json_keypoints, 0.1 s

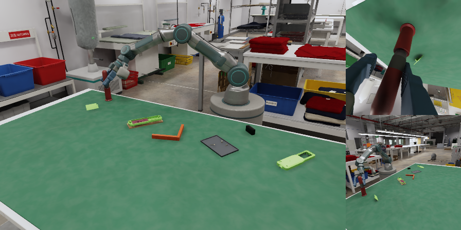R 392 -752 120, 60 -37 -71, 51 86 -1, 62. Base. Camera 1449 383 588, -78 -47 -43, -50 86 -2
{"arm": {"points": [319.4, -707.5, 204.8, 370.5, -786.8, 120.2, 412.6, -716.7, 119.4]}, "base": [0.0, 0.0, 0.000]}

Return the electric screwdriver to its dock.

{"arm": {"points": [309.8, -698.8, 208.4, 360.9, -778.1, 123.7, 403.0, -708.0, 123.0]}}
